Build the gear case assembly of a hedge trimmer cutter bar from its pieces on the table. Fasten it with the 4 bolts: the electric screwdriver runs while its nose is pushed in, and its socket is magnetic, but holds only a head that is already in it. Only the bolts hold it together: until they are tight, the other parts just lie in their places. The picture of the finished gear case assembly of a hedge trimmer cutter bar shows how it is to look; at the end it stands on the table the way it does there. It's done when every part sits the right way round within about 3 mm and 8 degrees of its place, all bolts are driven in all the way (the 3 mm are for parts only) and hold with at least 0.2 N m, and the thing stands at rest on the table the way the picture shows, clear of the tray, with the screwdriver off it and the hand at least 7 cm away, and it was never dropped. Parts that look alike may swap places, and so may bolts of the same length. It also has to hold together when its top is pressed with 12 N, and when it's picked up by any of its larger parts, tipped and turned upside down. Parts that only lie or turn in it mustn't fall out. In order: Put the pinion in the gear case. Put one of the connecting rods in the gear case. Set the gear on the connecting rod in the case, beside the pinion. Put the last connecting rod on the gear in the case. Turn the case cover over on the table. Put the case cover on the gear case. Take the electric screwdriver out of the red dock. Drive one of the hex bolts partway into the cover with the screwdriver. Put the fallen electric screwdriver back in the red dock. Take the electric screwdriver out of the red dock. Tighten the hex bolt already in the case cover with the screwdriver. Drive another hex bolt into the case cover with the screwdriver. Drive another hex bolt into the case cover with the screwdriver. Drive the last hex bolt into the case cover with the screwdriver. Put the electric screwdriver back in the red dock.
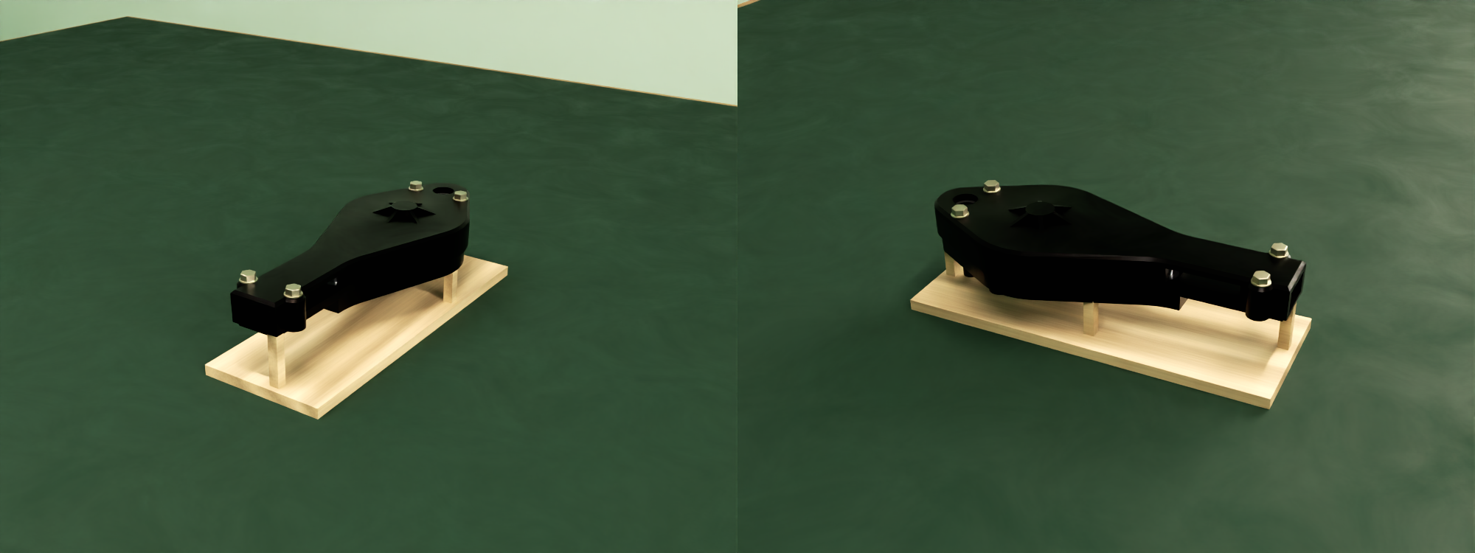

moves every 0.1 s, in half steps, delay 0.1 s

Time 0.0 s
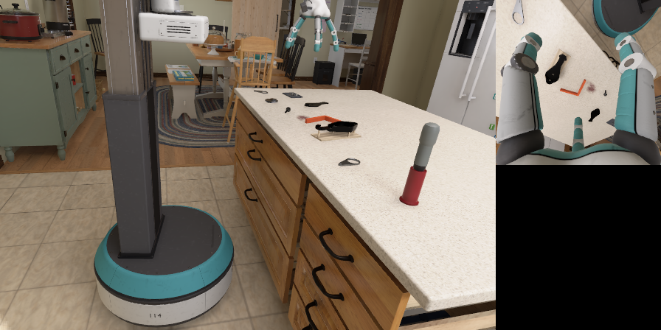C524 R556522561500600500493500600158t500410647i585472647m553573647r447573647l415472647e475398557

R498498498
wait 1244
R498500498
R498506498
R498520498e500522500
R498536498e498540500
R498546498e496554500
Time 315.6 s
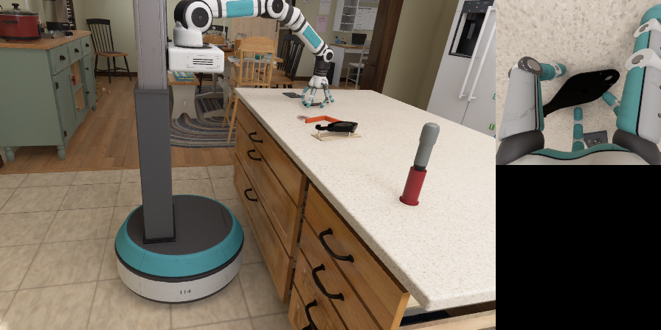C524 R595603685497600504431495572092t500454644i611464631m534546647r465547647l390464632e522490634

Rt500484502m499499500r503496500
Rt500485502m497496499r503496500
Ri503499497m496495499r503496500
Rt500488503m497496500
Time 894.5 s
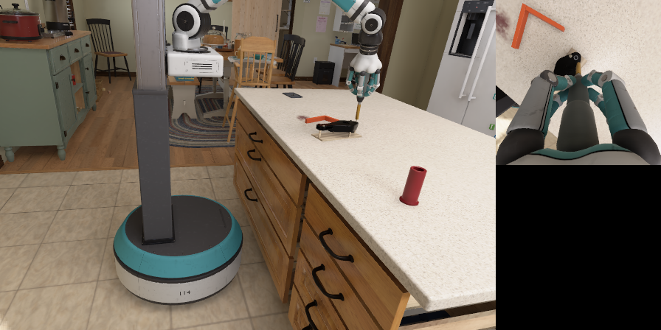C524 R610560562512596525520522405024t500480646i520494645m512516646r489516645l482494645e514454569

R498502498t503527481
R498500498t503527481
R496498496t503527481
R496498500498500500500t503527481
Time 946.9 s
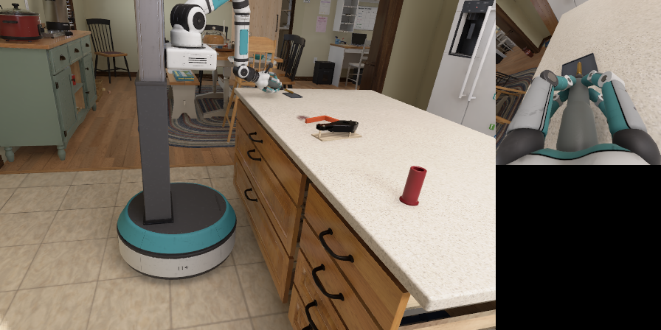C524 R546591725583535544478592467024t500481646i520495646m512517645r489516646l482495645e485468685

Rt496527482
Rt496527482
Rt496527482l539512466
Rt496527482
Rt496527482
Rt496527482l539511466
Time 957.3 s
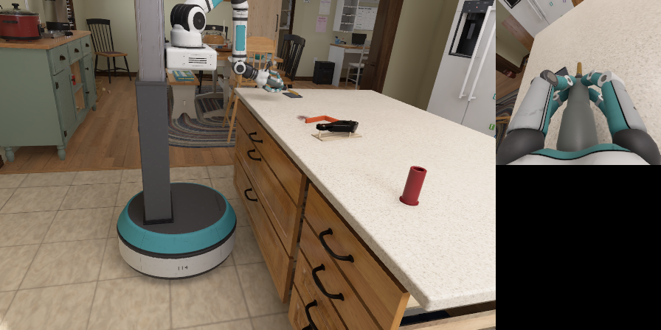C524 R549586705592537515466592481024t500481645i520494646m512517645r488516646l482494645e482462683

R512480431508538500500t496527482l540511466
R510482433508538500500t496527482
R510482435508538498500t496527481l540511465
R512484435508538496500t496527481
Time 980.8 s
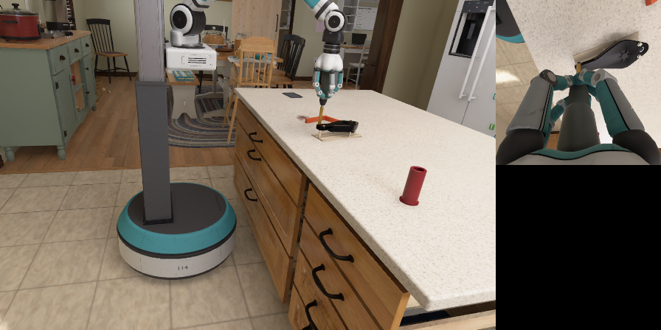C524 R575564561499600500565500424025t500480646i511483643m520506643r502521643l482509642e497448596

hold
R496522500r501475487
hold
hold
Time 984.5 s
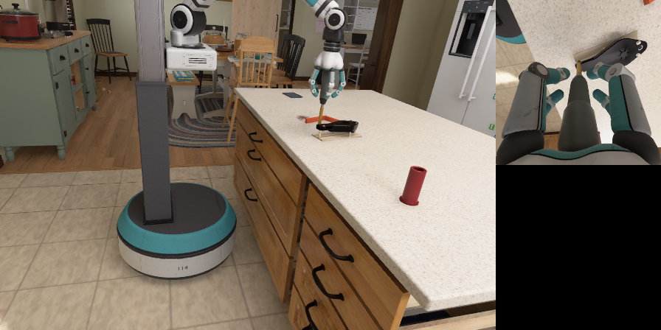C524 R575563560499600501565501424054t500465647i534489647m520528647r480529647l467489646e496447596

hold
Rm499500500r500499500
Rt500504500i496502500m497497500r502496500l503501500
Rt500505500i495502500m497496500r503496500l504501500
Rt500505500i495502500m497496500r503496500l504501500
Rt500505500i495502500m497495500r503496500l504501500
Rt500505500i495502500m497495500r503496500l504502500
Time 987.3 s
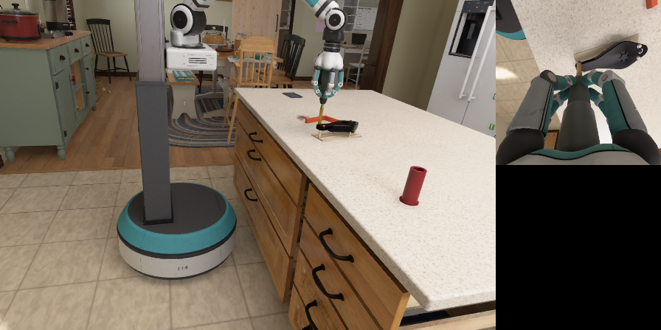C524 R575563561498600498569500427024t500480646i520493646m512517646r489515646l482494646e497448598

R513498523481500513500i461514467
R518500529477500515500
R518504531477500517500
R518508531475500517500
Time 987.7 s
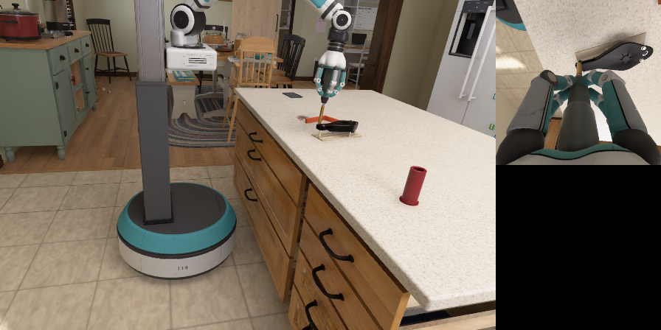C524 R578563566488598483569496427024t500480646i520493646m512517646r488515646l482494646e503452603

R518510529475500515500l538513466
R518512527477498515500
R513510523481498513500
R507498514488500507500i461513467m477464465
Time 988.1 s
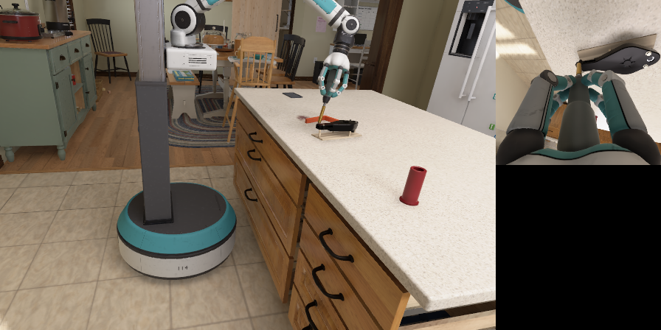C524 R582565571476591467570493429024t500480646i520494646m511518646r488515646l482494646e510459609

R502482508
R502464508r525467465
R507456514
R509460514
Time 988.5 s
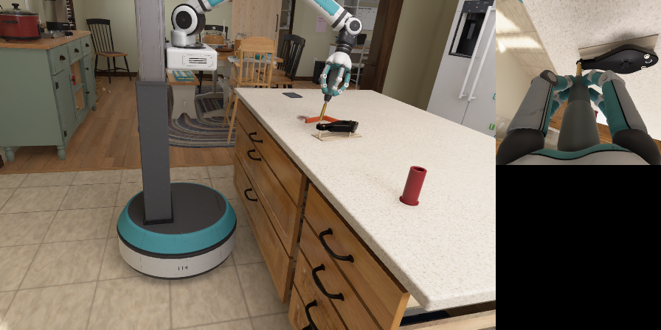C524 R584561573474590464570491429024t500480646i520493646m512517646r489515646l482494646e509458611

R507470510
R504484504
hold
hold
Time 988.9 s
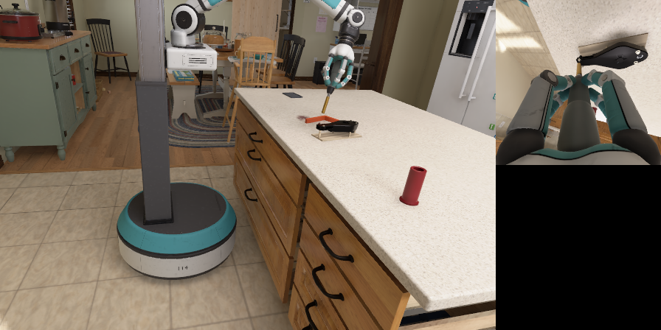C524 R585556575474590464570491429024t500480646i520493646m512517646r489515646l482494646e509457612

Rm477464465
hold
hold
Rt500531479r525467466
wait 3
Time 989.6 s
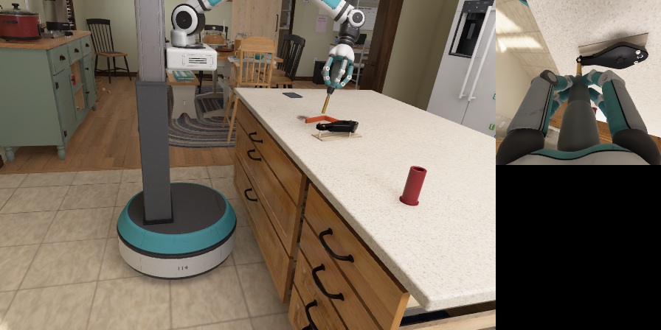C524 R585556575474590464570492429024t500480646i521493646m512517646r489515646l482494646e509457612

hold
hold
Ri461514466
hold
hold
hold
hold
hold
Rm477464465
hold
hold
hold
hold
hold
Ri461515466
hold
hold
Rl538512465
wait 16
Rm478463464
hold
hold
hold
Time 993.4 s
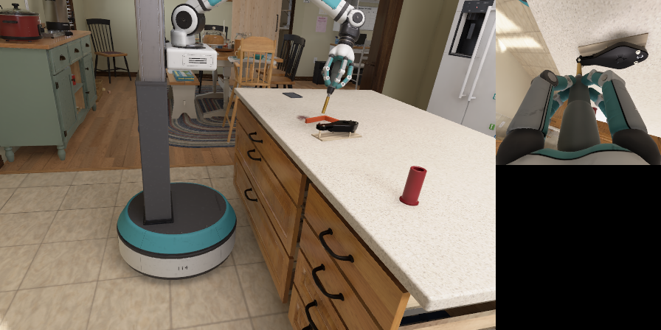C524 R585556575474590464570492429024t500480646i521493646m512517646r489515646l482494645e509457612

hold
Rt501530479
hold
R498494498502500498500i461516465
R497490490504504496500
R497484480508508492500t501530479
R496476466515514483500t501530479
R493468452521520477500t501530479
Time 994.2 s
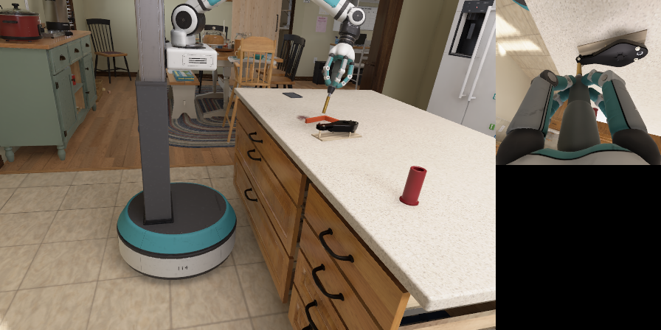C524 R585554572477592469566491426024t500480646i521493646m512517646r489515646l482494645e506455608

R491466444525524475500t501530479
R491466444525524477500t501530479
R493464448525522479500t501530479
R495468454523520481500t501530479
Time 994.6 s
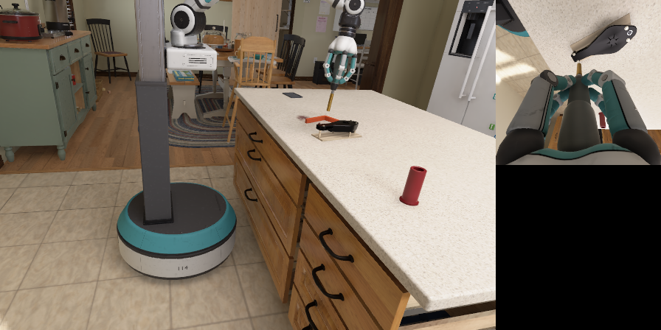C524 R584548561491599489551495414024t500480646i521493646m512517646r489515646l482494645e499450599

R496476466515516485500r524467467l538512466
R497484482510510491500
R498490494t501530479
Rt501530479
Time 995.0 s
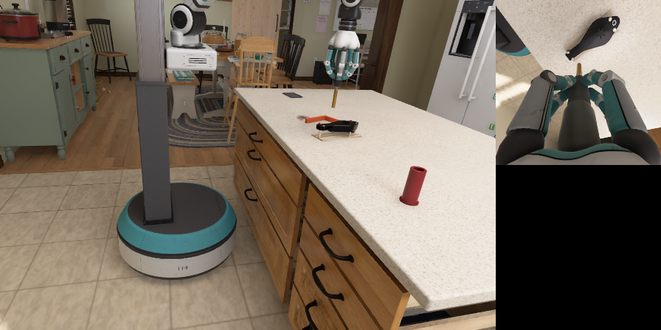C524 R584544555500600501542501409024t500480646i521493646m512517646r489515646l482494646e497449595

hold
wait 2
Rt501530480
Rt501530480m477463464 B500495500
Rt501530480 B500487500
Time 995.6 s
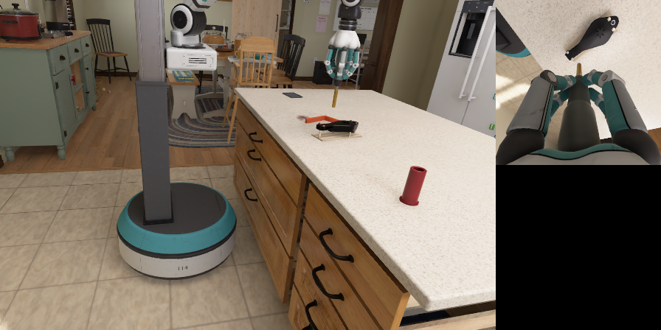C524 R584544554499600500542501409024t500480646i521493646m512517646r489515646l482494646e497449594

B500478500
B500469500
Rt501530480 B500461499
Rt501530480 B500454499
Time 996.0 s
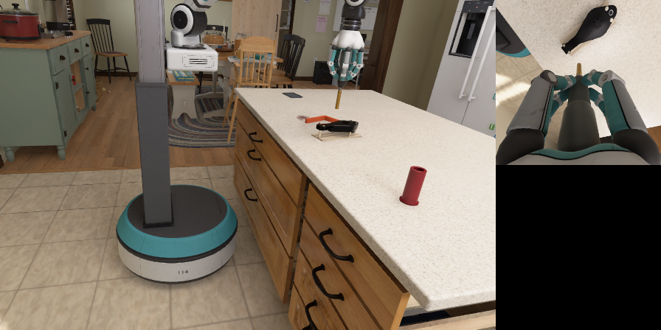C524 R587544544500600500542500409024t500480646i521493646m512517646r489515646l482494646e500449582

Rt501530480 B500448500
Rt501530480 B500443500
Rt501530480 B500439499
Rt501530480 B500436499
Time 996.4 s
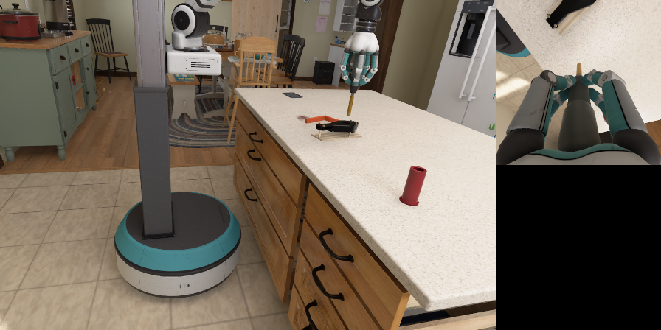C524 R592544521499600500542501409024t500480646i521493646m512517646r489515646l482494646e506449558

Rt501530480 B500433499
Rt501530480 B500432499
Rt501530480 B500432499
Rt501530480 B500434499
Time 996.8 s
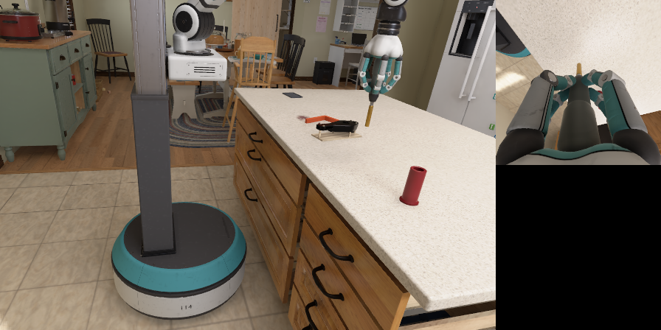C524 R599544492499600500541501409024t500480646i521493646m512517646r489515646l482494646e513449529

Rt501530480 B500436499
Rt501530480 B500440500
Rt501530479 B499445500
Rt501530479i460516464 B499450499
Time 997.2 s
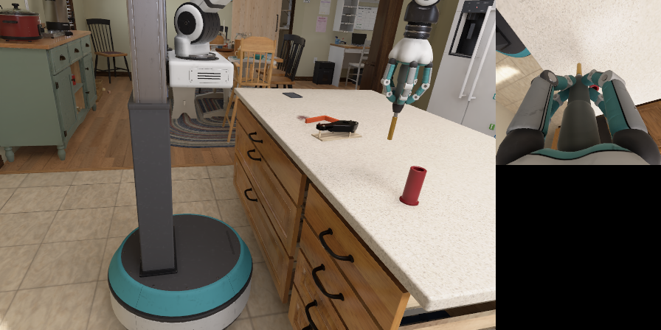C524 R606544465499600501541501409024t500480646i521493646m512517646r489515646l482494646e519449504

Rt501530480m478463463 B500457499
Rt501530480 B500464500
Rt501530480i461516465 B500472500
Rt501530480 B500481500
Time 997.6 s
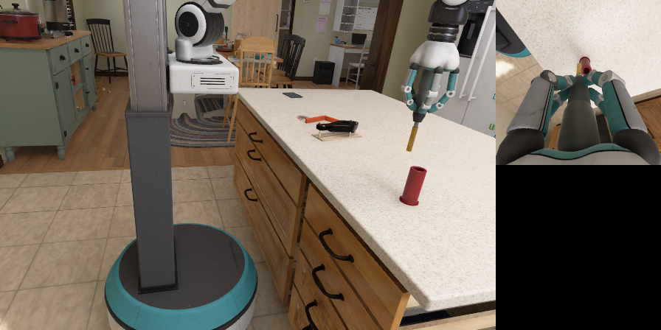C524 R610544447499600501541501409024t500480646i521493646m512517646r489515646l482494646e523449488

Rt501530480 B500490500
Rt501530480i460516464
Rt501530480
Rt501530480
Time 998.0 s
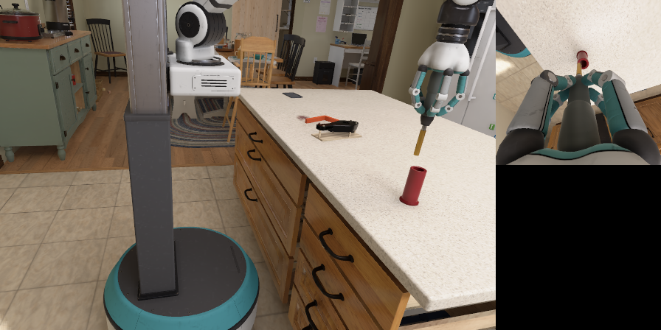C524 R611544444499600500541501409024t500480646i521493646m512517646r489515646l482494646e523448485

Rt501530480i461516465l537513466
Rt501530480
Rt501530480
Rt501530480i460516464
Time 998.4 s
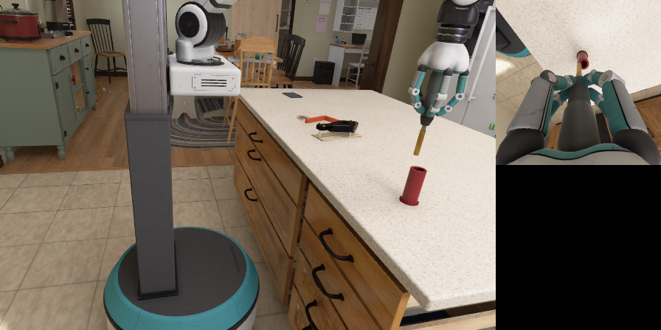C524 R611544444499600500541501409024t500480646i521493646m512517646r489515646l482494646e524449485

Rt501530480
Rt501530480
Rt501530480
Rt501530480
Rt501530480
Rt501530480
Rt501530480
Rt501530480
Rt501530480
Rt501530480
Rt501530480l538512466
Rt501530480
Rt501530480r524468468
Rt501530480i461516465
Rt501530480
Rt501530480i460516464
R498498500t501530480
R502506496t501530480l537512466
R505516490t501530480
R509528481502500500500t501530480
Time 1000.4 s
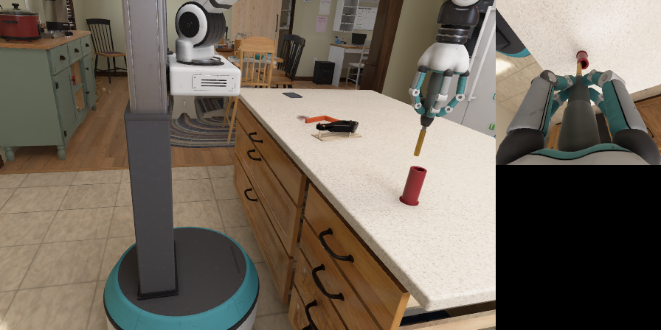C524 R611546443499600501541501409024t500480646i521493646m512517646r489515646l482494646e525450484

R509536481t501530480
R503540488t501530480
R500538496t501530480
R498538500t501530480
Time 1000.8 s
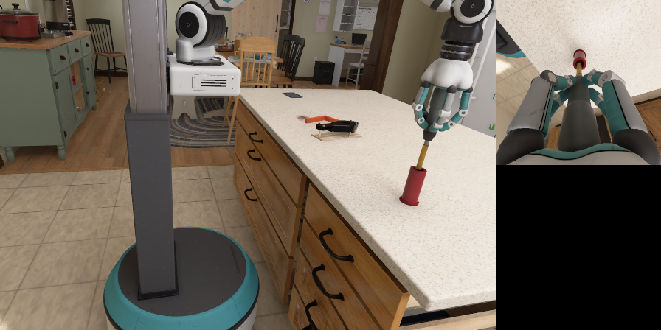C524 R613555439499600502541502409024t500480646i521493646m512517646r489515646l482494645e528456481

R498542502t501530480
R498540502t501530480
R498538502t501530480
R500536500t501530480
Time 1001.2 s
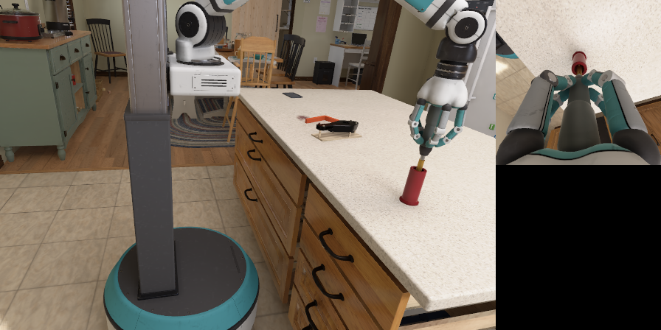C524 R613564440499600502541502409024t500480646i521493646m512517646r489515646l482494645e531460480

R500534498t501530480
R500526500t501530480
R498516502t501530480
R496506502t501530480
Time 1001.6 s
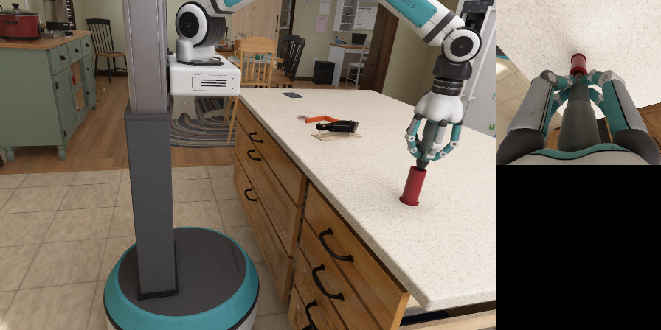C524 R614572439499600501541502409024t500480646i521493646m512517646r489515646l482494645e533463479

Rt501530480i461516465m478463464
Rt501530480
Rt501530480
Rt501529480
Rt501529480
R496502502t501529480
R496504500t501529480
R496506500t501529480l537512467
R498496500500500500500t501529480
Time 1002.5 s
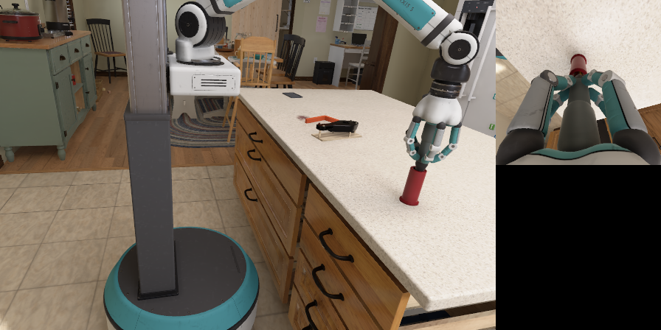C524 R613572439500600501541501409024t500480646i521493646m512517646r489516646l482494645e533463479

Rt501529480
Rt501529480
Rt501530480m478463463
Rt501529480
Rt501529480
Rt501529480i461516464
R496498502t501523486i468513475m481470475r519474478l530510477
Rt500508496i488505494m493488494r507490494l511504494
Rt500499500i500500501m500499500r500500501l500500501
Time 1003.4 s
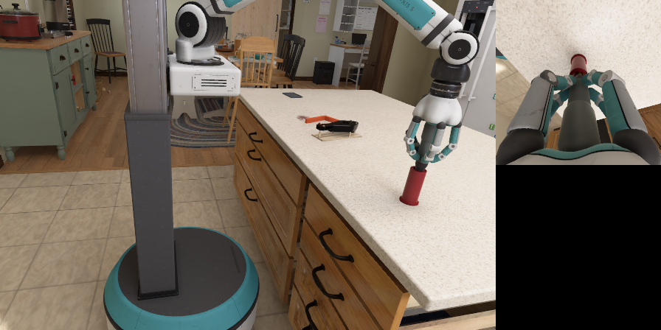C524 R613572439500600501541501409025t500480646i521493646m512517646r489516646l482494646e532462479

Ri501500500m501500500r500501500l499500500
R496500500502500500500t500500499m500500499
Rt500500499m500500499r500500499l500500499
Rt500498499i501500499m501502499r498502499l498499499
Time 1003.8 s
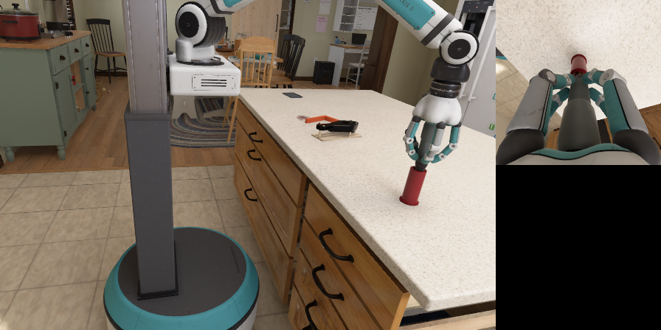C524 R613572439500600502541502409029t500477646i523492647m514519647r488517646l480494646e532462479

Rt500493499i506499499m503505499r495507499l492498499
Rt500489500i511497499m506509500r491511500l488496500
Rt500488501i513496500m507510501r492511501l487496501
Rt500491501m506508501r494509501l489496501
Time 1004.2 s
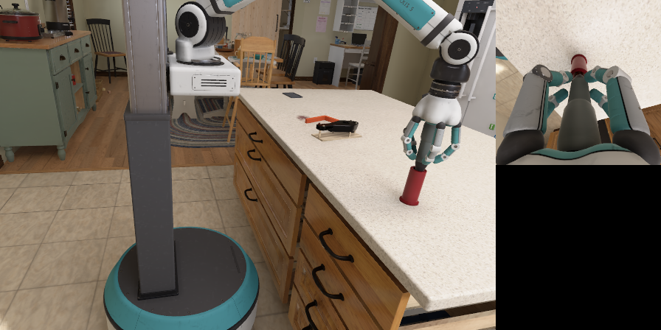C524 R613572439500600502541502409049t500467646i532490646m519526646r481526646l471490646e532462479

Ri504498501
Rr498502500
Rt500499500
hold
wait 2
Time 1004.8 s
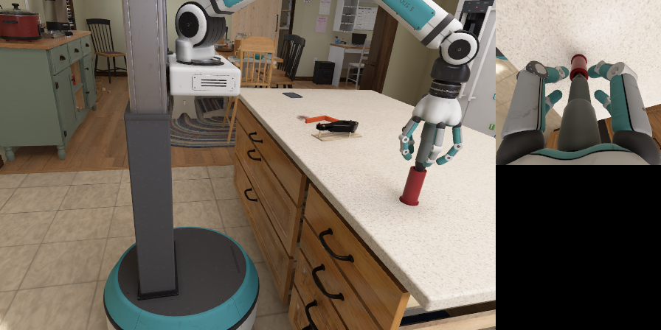C524 R613572439500600502541502409060t500462647i536488647m522531647r478530647l464488646e532462479

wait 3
R498496502
R498488502
R498474502
R498452502
R498432502
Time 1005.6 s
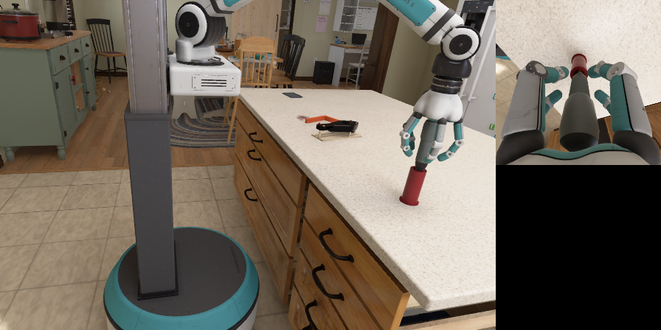C524 R613567440500600502541502409060t500462647i536488647m522531647r478530647l464488646e531460480

R498412500
R498404500
R498412502
R498430502
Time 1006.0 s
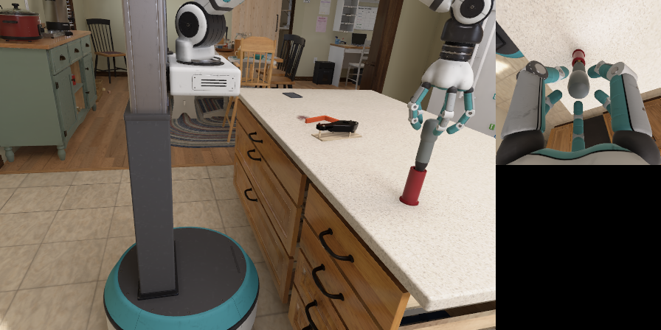C524 R613548440500600502541502409060t500462647i536488647m522531647r478530647l464488646e527453482

R498452502
R498470502
hold
R498494500
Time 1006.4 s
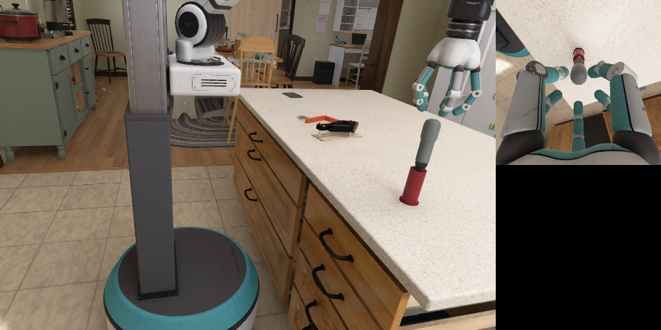C524 R613541440500600502541502409060t500462647i536488647m522531647r478530647l464488646e525452483

hold
hold
hold
hold
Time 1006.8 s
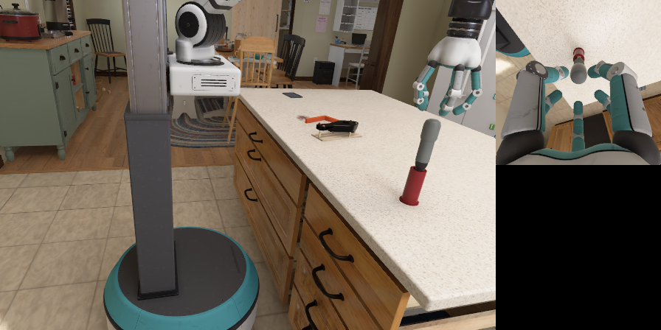C524 R613541440500600502541502409060t500462647i536488647m522531647r478530647l464488646e525452483

hold
hold
hold
hold
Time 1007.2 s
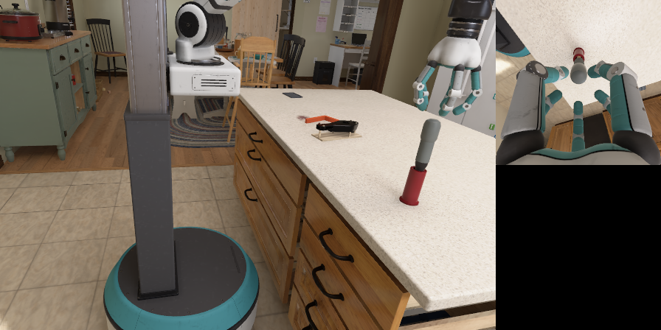C524 R613541440500600502541502409060t500462647i536488647m522531647r478530647l464488646e525452483

done
